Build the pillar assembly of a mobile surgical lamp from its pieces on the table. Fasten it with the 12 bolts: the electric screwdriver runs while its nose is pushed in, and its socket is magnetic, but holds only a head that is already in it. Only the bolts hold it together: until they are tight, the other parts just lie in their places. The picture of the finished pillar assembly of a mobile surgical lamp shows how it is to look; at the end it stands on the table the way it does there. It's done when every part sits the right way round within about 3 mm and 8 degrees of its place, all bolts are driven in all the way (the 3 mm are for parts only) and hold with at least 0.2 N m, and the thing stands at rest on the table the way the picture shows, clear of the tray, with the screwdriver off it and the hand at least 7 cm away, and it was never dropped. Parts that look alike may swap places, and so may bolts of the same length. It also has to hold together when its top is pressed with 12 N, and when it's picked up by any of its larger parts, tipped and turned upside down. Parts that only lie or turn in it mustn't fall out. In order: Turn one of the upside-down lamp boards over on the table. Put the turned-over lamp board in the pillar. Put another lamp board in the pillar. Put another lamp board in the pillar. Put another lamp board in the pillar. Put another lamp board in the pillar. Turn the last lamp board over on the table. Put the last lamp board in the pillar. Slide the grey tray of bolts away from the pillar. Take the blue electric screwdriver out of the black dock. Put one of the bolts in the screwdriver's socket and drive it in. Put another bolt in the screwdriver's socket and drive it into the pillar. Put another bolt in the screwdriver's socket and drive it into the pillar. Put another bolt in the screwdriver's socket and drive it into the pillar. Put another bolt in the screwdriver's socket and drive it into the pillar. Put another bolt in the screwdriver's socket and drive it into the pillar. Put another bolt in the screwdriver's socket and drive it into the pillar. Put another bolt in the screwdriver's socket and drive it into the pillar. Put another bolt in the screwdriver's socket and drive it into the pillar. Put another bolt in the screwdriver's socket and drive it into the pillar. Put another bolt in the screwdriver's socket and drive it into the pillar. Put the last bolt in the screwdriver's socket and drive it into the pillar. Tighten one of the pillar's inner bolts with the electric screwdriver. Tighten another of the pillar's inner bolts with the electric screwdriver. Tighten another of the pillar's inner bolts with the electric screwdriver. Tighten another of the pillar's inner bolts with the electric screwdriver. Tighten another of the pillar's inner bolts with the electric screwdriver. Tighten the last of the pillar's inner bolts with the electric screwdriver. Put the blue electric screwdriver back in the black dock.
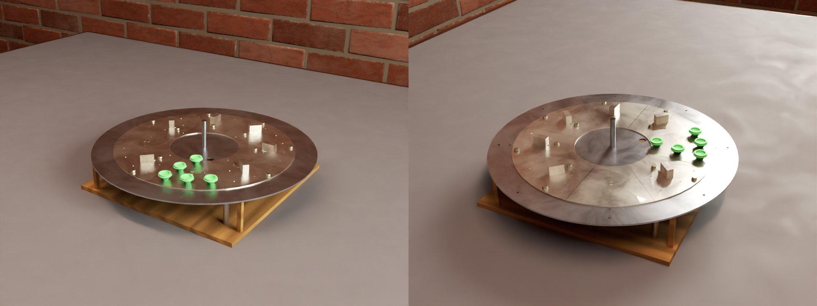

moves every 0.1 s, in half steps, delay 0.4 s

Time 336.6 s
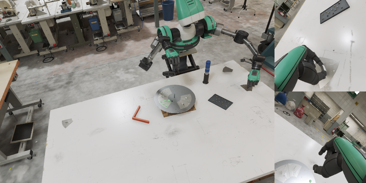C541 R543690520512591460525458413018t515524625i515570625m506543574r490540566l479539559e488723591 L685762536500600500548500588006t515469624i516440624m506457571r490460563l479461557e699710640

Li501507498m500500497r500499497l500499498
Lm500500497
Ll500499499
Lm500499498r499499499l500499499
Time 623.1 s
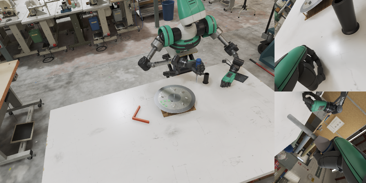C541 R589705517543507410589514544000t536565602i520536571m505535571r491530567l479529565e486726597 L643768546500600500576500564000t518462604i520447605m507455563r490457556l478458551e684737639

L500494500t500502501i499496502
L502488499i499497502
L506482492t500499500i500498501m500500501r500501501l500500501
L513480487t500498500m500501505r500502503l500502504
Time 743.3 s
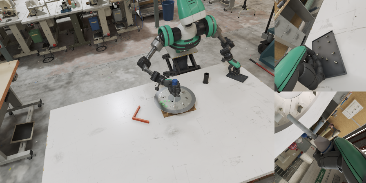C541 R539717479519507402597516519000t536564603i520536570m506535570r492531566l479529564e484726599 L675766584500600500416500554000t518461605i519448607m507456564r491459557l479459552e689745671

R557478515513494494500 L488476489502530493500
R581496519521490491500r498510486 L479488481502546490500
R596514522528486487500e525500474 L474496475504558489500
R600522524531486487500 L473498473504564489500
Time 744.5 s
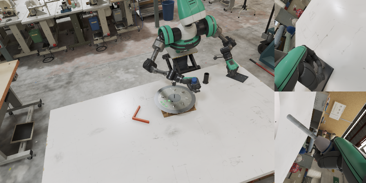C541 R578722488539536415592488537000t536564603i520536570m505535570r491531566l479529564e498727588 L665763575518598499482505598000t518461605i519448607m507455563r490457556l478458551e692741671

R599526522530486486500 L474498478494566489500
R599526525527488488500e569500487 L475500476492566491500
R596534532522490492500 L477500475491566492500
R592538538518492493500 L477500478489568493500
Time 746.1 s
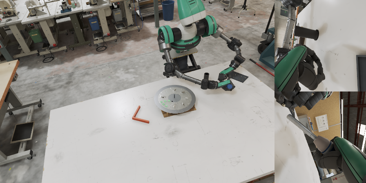C541 R648752515568558455574445539000t536564603i520536570m506535570r491531566l479530564e542738587 L643764552490585448599502484000t518461605i519448607m507455563r490457556l478458551e693734649

Rl499509484 Lt500496498
Rm499508488 L500500500
hold
L501500502
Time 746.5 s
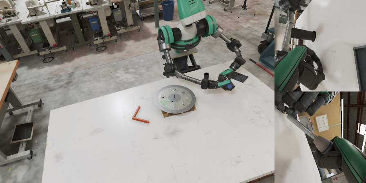C541 R648753517568558455574445539000t536564603i520536570m506535570r491531566l479530564e542738587 L643765552489585448598500480000t518461605i519448607m507455563r490457556l478458551e693734648

R498496501498500501500 L501500502
hold
L498500501
R500498500 Li501506496
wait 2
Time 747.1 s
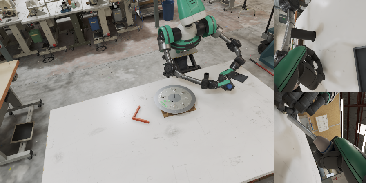C541 R648753517568558455574445540000t536564603i520536570m505535570r491531566l479529564e541738587 L643766552489585448598500480000t518461605i519448607m507455563r490457556l478458551e693734648

hold
Rm500508488
L500500500
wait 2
L500500503
Lt500496499
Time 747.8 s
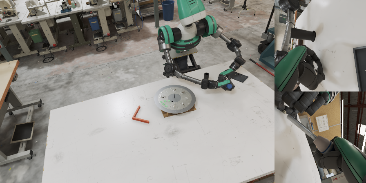C541 R648753517568558455574445540000t536564603i520536570m505535570r491531566l479529564e542738587 L643766552489585448598500480000t518461605i519448607m507455563r490457556l478458551e693734648

hold
hold
hold
L500500500
Rr499510487 L500502500
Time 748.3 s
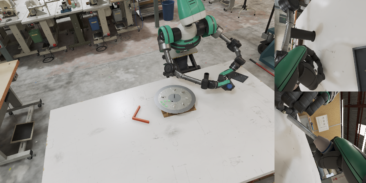C541 R648753517568558455574445540000t536564603i520536570m505535570r491531566l479529564e542738587 L643766552489585448598500480000t518461605i519448607m507455563r490457556l478458551e693734648

hold
hold
Rm501508488l500510484
hold
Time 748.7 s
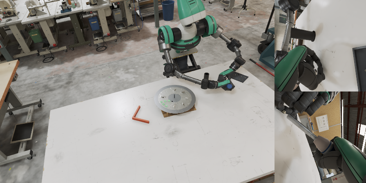C541 R648753517568558455574445540000t536564603i520536570m505535570r491531566l479529564e542738587 L643766552489585448598500480000t518461606i519448607m507455563r490457556l478458551e693734648

hold
hold
hold
Rm500508488
hold
hold
Rr499510486
Rm499508488l499509484
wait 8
Rm500508488
Ri502508487
hold
hold
hold
hold
R500498503
R499500506i501508487
R499502506
R499502506
R499500506
R501500504
R501500504l500510484
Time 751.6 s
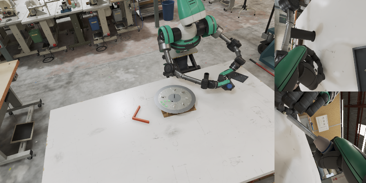C541 R648754517568558455574445540000t536564603i520536570m505535570r491531566l479529564e541739587 L643766552489585448598500480000t518461606i519448607m507455563r490457556l478458551e693734648

R501502504
R501502504
R502504506
R502504506
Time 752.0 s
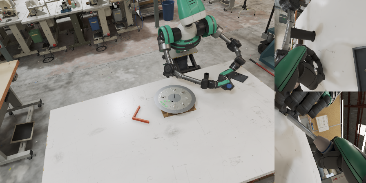C541 R648754518568558455574445540000t536564603i520536570m505535570r491531566l479529564e541739588 L643766552489585448598500480000t518461606i519448607m507455563r490457556l478458551e693734648

R502504506
R504504507l499509484
R504504507
R504504507m501508488 L499504498
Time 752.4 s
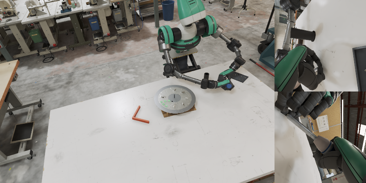C541 R649755519568558455574445540000t536564603i520536570m505535570r491531566l479530564e541740588 L643766552489585448598500480000t518461606i519448607m507455563r490457556l478458551e693734648

R505502509
R504502507
R501502507
R498502504
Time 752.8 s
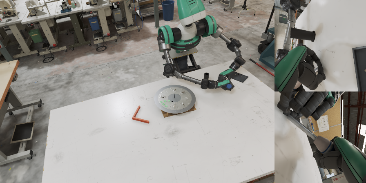C541 R649756520568558455573445540000t536564603i520536570m505535570r491531566l479529564e541740588 L643766552489585448598500480000t519461606i519448607m507455563r490457556l478458551e693734648

R500498500m500508488
R500496497
R497494497
R496492495
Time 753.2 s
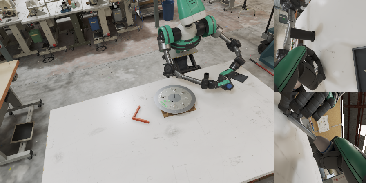C541 R649756520568558455573445540000t536564603i520536570m506535570r491531566l479529563e541740589 L643766552489585448598500480000t518461606i519449607m507455563r490457556l478458551e693734648

R498492494
R498492494
Rm499508488l500510484
hold
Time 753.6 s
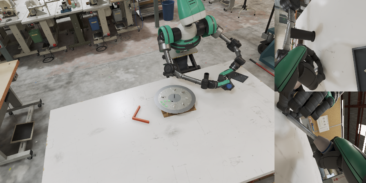C541 R649755519568558455573445540000t536564603i520536570m506535570r491531566l479529564e541740588 L643766552489585448598500480000t518461605i519449607m507455563r490457556l478458551e693734648

Rr498509486
hold
hold
hold
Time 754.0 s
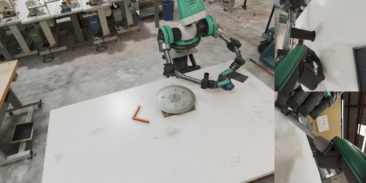C541 R649755519568558454574445540000t536564603i520536570m506535570r491531566l479529564e541740588 L643766552489585448598500480000t517461606i519449607m507455563r490457556l478458551e693734648

hold
Rl499509484
Rm500508488
Rr499510486 Lt501496499i501504498
Lt500499499i500501499
Lt500501500i500499500
Lt500502500
Lt500502500i500498500
R500498503r499510486 Lt500503500i499497500
